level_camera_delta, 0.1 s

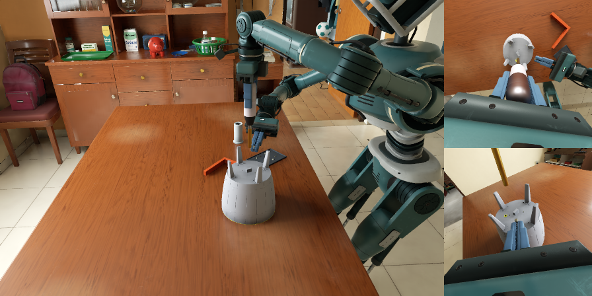R 96 533 971, -33 41 -85, -93 0 36, 2. L 73 336 887, 1 100 0, 35 0 94, 36. Base. Camera 716, -1 48 88, 100 3 0

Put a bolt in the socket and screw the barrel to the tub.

R494510481500500500499 L500499500500500500464 B500500500
